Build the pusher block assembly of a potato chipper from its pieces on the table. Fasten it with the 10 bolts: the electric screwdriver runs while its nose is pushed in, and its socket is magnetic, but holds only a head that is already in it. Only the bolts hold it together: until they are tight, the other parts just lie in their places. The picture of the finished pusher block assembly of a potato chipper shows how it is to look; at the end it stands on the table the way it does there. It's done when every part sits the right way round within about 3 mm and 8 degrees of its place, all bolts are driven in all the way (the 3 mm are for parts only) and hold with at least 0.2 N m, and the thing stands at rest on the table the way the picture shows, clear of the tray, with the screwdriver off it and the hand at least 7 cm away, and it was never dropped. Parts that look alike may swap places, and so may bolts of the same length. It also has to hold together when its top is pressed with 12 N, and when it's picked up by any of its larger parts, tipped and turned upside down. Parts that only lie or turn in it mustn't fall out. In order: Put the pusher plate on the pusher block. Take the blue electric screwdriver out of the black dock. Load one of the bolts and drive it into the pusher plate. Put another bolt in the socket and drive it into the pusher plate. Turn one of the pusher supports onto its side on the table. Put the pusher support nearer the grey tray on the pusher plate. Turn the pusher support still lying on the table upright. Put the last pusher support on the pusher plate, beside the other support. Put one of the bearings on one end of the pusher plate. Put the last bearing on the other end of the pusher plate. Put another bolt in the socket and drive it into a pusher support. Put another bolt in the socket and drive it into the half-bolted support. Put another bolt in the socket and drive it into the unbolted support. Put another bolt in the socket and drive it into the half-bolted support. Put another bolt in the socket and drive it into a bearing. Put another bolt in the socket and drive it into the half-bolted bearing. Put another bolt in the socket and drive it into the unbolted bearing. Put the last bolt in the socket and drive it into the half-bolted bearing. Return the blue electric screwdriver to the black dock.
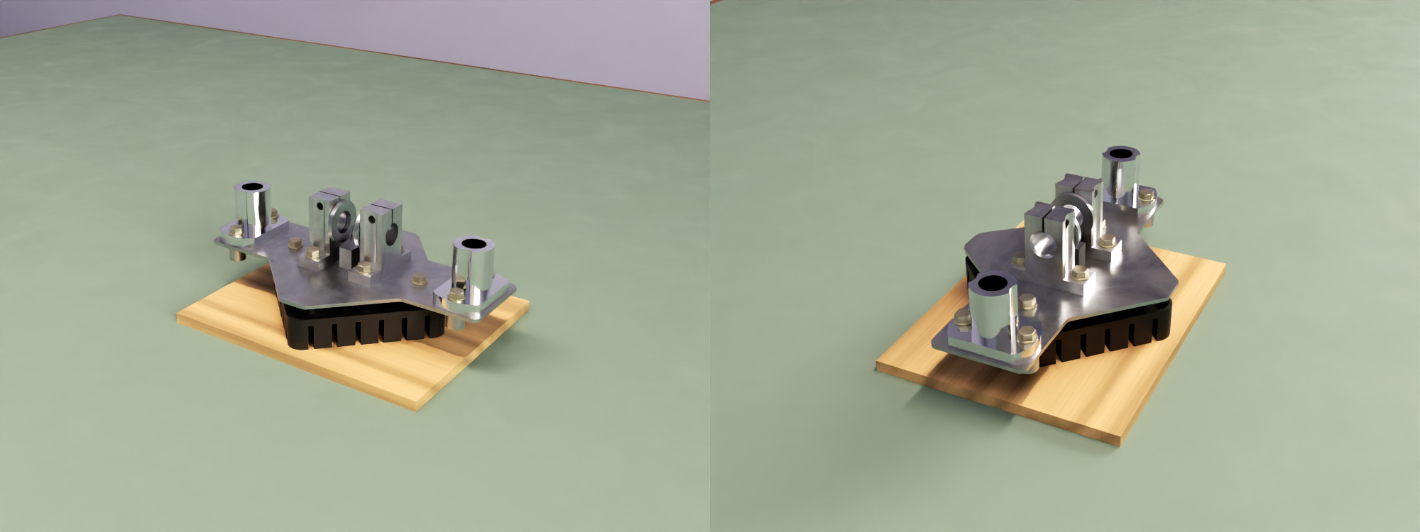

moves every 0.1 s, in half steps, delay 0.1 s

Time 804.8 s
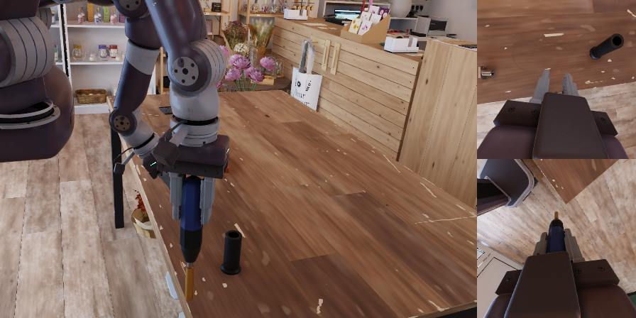C524 R488593398500600500599500485032e453477412 L475636499558581505508500400029e449521495

hold
hold
hold
hold
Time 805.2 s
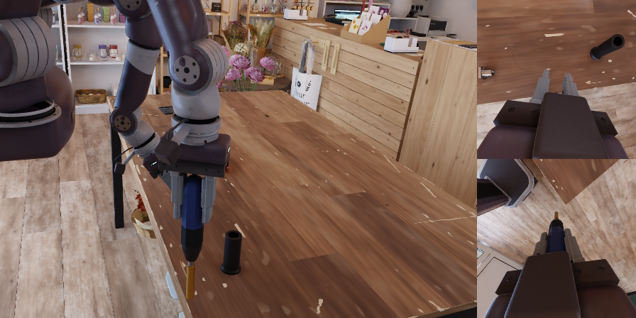C524 R488593399500600500599500485032e453477412 L475637500558581504508500400029e449521494

hold
hold
hold
hold
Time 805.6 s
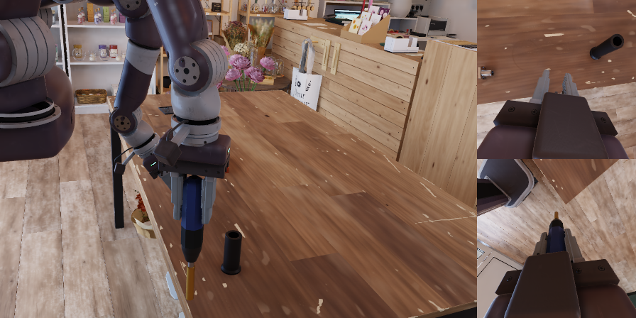C524 R488593399500600500599500485032e453477412 L475637500558581504508500400029e449521494

hold
hold
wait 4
L499498501500498500517
L499500504497492497500
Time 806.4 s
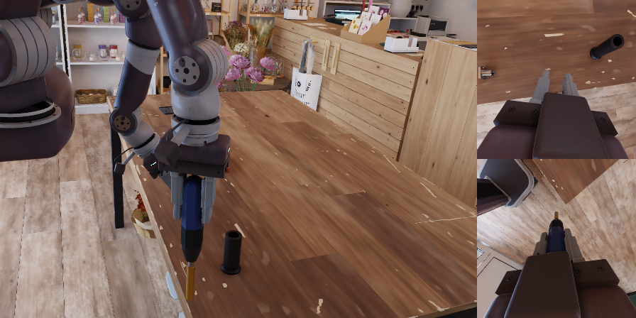C524 R488593398500600500599500485032e453477412 L475637500558582505509500400029e449521494

L497502508493482496500
L497504517490464493500
L500504525486448489500
L499506533480436483500
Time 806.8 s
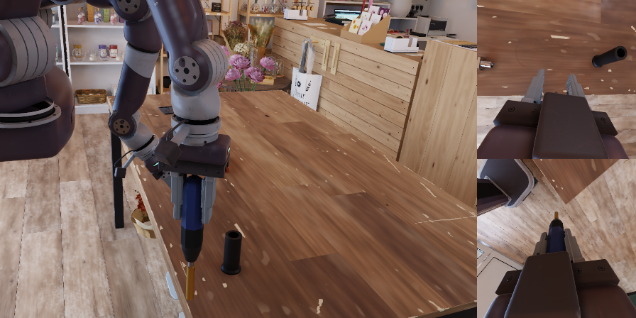C524 R488593398500600500599500485032e453477412 L475638503560579513532492406046e449524492

L497506534477430480500
L499506535476428476500
L497506534477430472500
L496506535479430467500
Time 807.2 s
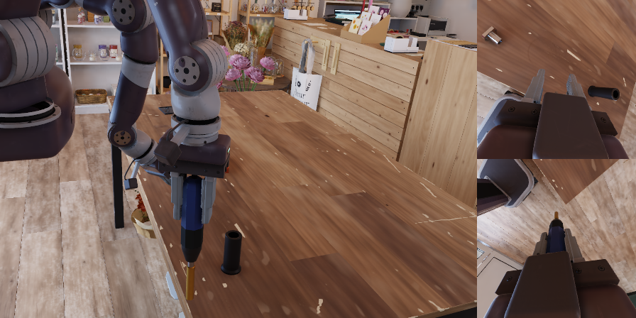C524 R488593398500600500599500485032e453477412 L475639510561573532570469436046e448529488

L496506535479430465500
L496506535479432462500
L496506535479434459500
L494506534477436455500
